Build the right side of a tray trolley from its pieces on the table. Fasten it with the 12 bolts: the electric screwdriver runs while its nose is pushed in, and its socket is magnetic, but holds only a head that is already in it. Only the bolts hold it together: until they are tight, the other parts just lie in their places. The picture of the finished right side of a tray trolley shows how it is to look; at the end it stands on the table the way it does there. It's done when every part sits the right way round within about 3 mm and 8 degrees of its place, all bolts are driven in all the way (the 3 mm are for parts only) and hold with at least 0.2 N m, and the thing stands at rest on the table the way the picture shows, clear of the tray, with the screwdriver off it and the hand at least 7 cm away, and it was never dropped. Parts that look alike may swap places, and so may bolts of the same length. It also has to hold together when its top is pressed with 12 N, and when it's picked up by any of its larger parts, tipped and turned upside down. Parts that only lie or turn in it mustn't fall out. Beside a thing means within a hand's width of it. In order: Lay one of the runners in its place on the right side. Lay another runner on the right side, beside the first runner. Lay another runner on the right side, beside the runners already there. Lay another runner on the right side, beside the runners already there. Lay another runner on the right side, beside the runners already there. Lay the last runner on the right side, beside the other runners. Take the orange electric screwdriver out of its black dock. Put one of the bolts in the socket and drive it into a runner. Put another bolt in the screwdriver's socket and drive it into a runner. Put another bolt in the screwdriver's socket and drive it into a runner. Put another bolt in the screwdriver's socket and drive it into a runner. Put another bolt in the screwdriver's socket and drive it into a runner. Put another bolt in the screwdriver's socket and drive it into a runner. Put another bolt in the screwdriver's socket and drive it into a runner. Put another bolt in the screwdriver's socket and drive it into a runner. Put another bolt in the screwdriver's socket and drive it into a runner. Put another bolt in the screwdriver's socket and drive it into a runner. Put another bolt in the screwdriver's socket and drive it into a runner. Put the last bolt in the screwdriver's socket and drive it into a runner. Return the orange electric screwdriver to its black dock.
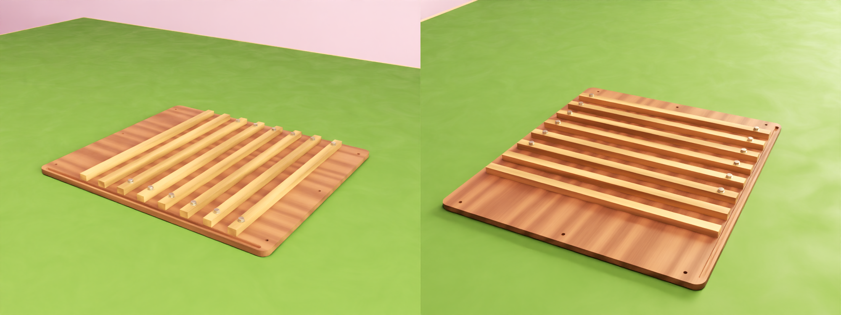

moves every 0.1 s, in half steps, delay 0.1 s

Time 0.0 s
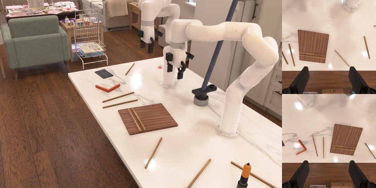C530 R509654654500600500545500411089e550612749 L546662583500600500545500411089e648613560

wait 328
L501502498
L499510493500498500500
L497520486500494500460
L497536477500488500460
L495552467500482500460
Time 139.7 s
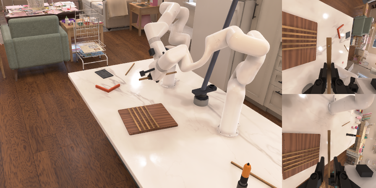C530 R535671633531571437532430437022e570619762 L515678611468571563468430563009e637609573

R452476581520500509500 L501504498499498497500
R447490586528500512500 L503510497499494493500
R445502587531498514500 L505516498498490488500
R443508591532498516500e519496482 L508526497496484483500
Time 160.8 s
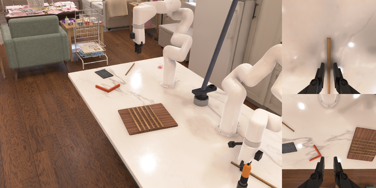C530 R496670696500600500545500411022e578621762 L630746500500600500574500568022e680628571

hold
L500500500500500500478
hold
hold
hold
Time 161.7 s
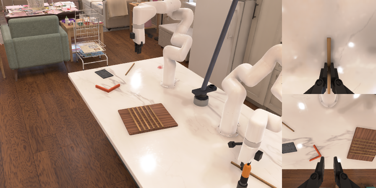C530 R496670696500600500545500411022e578621762 L630746499500600500574500568006e680628571

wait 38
R502500496498500499500 L500496500
R507500490496500498500 L500488500
R514498478492500494500 L500476500
R525496463488500493500 L502464501
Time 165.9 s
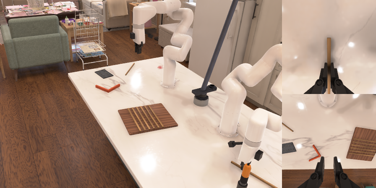C530 R497670694501600498545498411022e577621762 L630744499500600500574500568006e680628574

R533494449482500490500 L500448500
R544490434475500487500 L497436501
R548490425471500485500 L490434509504496502500
R548492419470500485500 L479440519506492502500
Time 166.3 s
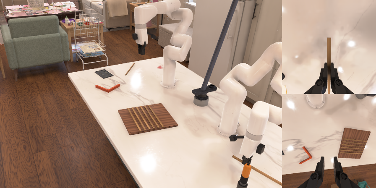C530 R505668682509598483544481412022e576622765 L629733500500600499573501568006e682629583

R552492416468500484500 L464446532507490503500e511514524
R555488413466500483500 L449452548512484503500
R557488414468500484500 L439460561514480504500
R555490413468500484500 L429464569515478505500
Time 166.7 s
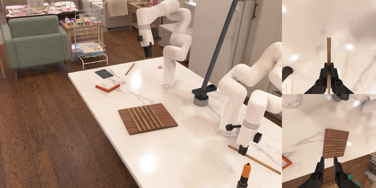C530 R514667666518592465542460418022e573623767 L623723506498600504568499574006e683631587

R554492416468500484500 L427468573515476505500
R550494419470500485500 L428468571515476505500e507508494
R546498424472500488500 L426468575517476505500
R541508435478500490500 L426466570518476503500
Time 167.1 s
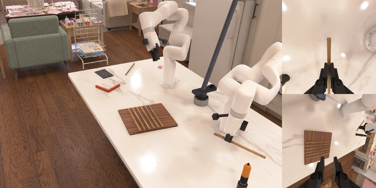C530 R526665648528580446536440429022e569623769 L608715521494599512554493584006e684632588

R530514450483502493500 L425468568518476503500
R524518460e489492491 L422466569518476503500
R516516474494500498500 L424468570519476502500
R511516485 L426466570519476502500
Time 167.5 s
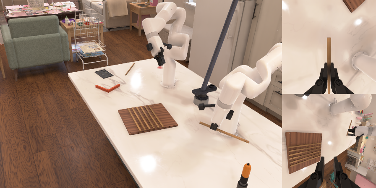C530 R533667636532572438532430436022e564621767 L590707538488597523537482591006e683630583

R502508494 L426466570519478502500
R501502498 L424464570519478502500
L426466570520478500500
L426464570520476500500e477482468
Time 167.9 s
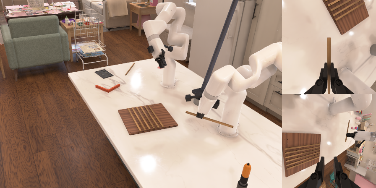C530 R534669635532571437532429437022e563621766 L576701551484594532523472593006e680627579

L426466570518478499500
L425466572518478499500
L422464573520478498500
L424464574520478498500
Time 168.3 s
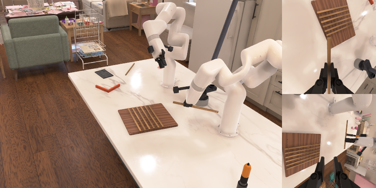C530 R534669635532571437532429437022e564621767 L558692568479589541505459591006e671620573

L428466571520478498500
L427468573521478496500
L424466574521480496500
L424466574521480496500
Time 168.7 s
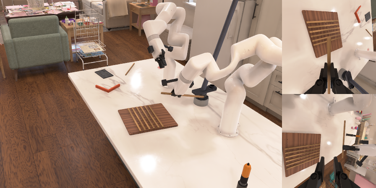C530 R534669635532571437532429437022e564621767 L545686581475584549492448585006e663616571

L422466573521480496500
L424468570520480494500
L427470567520482494500
L435478564518484495500
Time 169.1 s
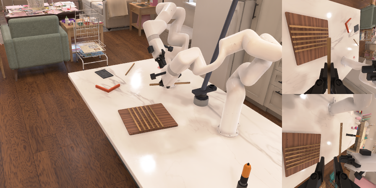C530 R534669635532571437532429437022e564621767 L529679596471577557478437574006e651612571

L447488556514486497500
L458498547512490498500
L470506533507494499500
L483512519
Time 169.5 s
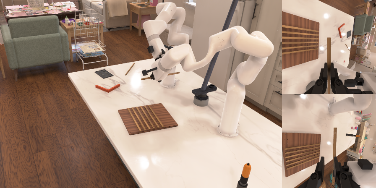C530 R534669635532571437532429437022e564621767 L518676608469572562469430565006e640609573

L492508509
hold
L500500500
hold
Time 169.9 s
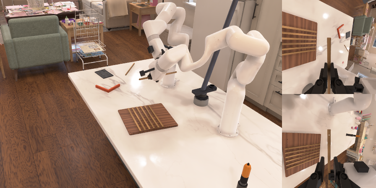C530 R534669635532571437532429437022e564621767 L515678611468571562468430564006e637609574

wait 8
R501500498
R504504495
R507512490
R509522484
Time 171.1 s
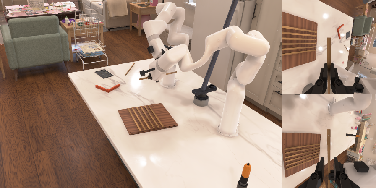C530 R534669634532571437532429437022e563621766 L515678611468571562468430564006e638609574

R511526479
R512526477
R512524477
R510520482
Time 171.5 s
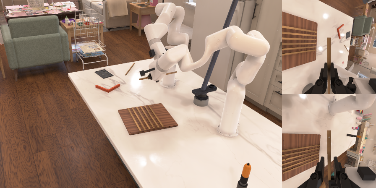C530 R536674630532571437532430437022e561618763 L515678611468571562468430564006e638609574

R506516487
R506510492
R504506495
hold
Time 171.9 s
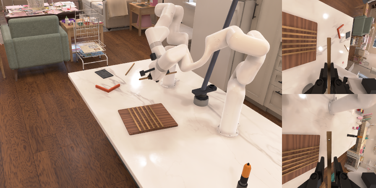C530 R538678627532571437532429437022e559617760 L515678611468571562468430564006e638609574

hold
R500498500500500500478
hold
hold
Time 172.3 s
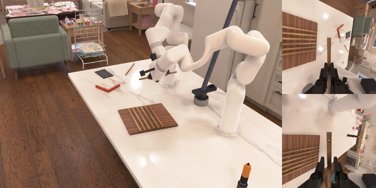C530 R538678627532571437532429437022e559617760 L515678611468571562468430564006e638609574

hold
hold
hold
hold
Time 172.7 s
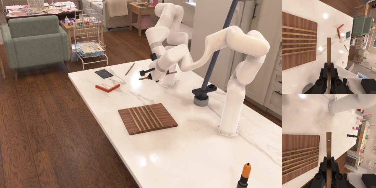C530 R538678627532571437532429437009e559617760 L515678611468571562468430564006e638609574

hold
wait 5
L500500500500500500516
hold
hold
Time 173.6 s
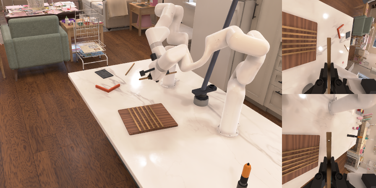C530 R538678627532571437532429437009e559617760 L515678611468571563468430564006e637609574

hold
hold
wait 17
L502494494
L505488489
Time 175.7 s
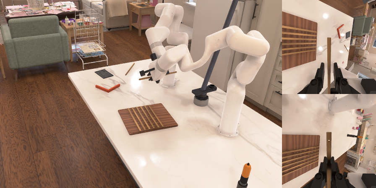C530 R538678627532571437532429437009e559617760 L515678611468571562468430564022e637609574

L510474476
L517466466
L526460450496500498500e535506485
L537466440492500494500
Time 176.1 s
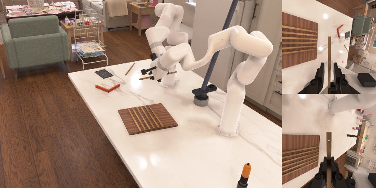C530 R538678627532571437532429437009e559617760 L517673606468571562468430564022e641610572

R498502499500502500500 L545482430486500492500
R499506497503504499500 L550500424479500489500
R501512494508508497500 L553520423474500484500
R500516491511512494500 L555530417470502483500
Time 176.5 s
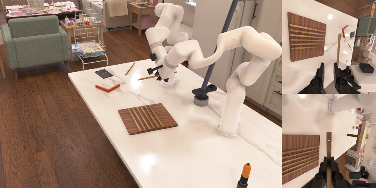C530 R538679626532572438530430435009e559616759 L528669590472580553464440571022e652612571

R498520488515516491500 L556540415467502481500
R499526487520520489500 L555538419467500481500
R500530485523524488500 L557540418465500480500
R498534484522526490500 L557540420466502483500
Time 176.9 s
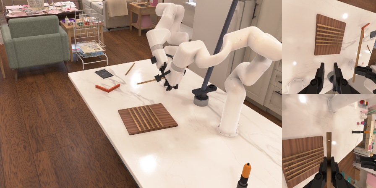C530 R538683624529576442519436425009e560614753 L538676574481591536458460581022e655613574

R499534482522526490500 L558538421466502483500
R499534482522526490500 L559536419467500481500
R500532485521528492500 L549530432472500484500e509504508
R500532485521528492500 L540524443477500488500
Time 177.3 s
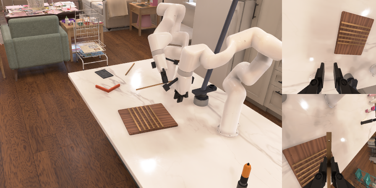C530 R538690620526583451498449414009e560611744 L551684557493599513455485588022e658614577

R500534485520528494500 L528516460482500490500
R497532486520528494500 L516508479489500495500
R500532485520530494500 L507506488493500497500
R498534484519530495500
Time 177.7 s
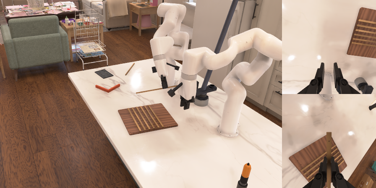C530 R538698617521589459477464410009e559609735 L557687548499600501455499589022e659614578

R498534484519530495500
R498532484519530497500
R498532484519532497500
R500532485519532497500
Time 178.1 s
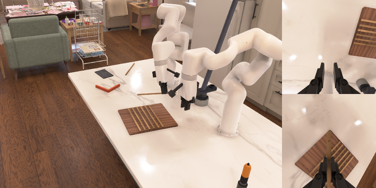C530 R537706613515594470453480414009e557609723 L557688547500600499455501589022e659614578

R496532485518532499500
R498532484516530498500
R498532484515532500500
R498530484516532503500
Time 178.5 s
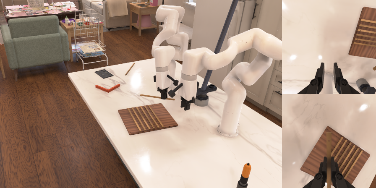C530 R537713610511597479433492426009e553610714 L557688547500600499455501589022e659614578

R500530485516532503500
R501530483516532503500
R500532485516532503500
R500532485514532504500
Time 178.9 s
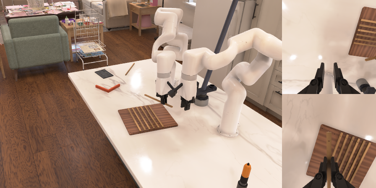C530 R537719607506599489419498441009e550611707 L557688547500600499455501589022e659614578

R499536487511530505500
R501540487511526505500
R501544492509520504500
R500546496507516503500
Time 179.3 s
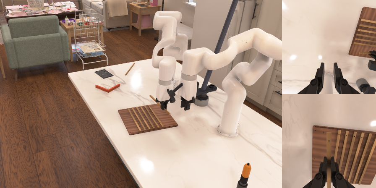C530 R537728603501600498407500462009e547616696 L557688547500600499455501589022e659614578

R499544497
R499538497500504500500
R500530500
R500518500
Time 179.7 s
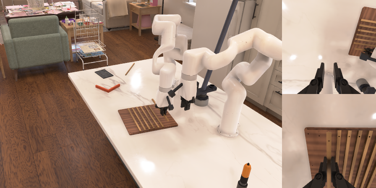C530 R536736603500600501405500468009e546618691 L557688547500600499455501589022e659614578

R500508500
hold
R500500500
hold
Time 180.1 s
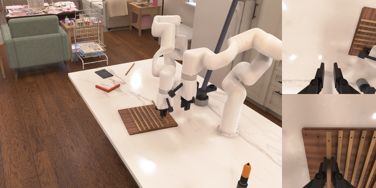C530 R536738603500600500405500468009e546619690 L557688547500600499455501589022e659614578

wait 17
R500502500
R500506500
R502514501
R502524501
R502528501
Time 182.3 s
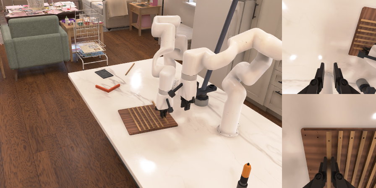C530 R536739603500600500405500468009e545619689 L557688547500600499455501589022e659614578

R500520500
R500512500
R500508500
R499508502
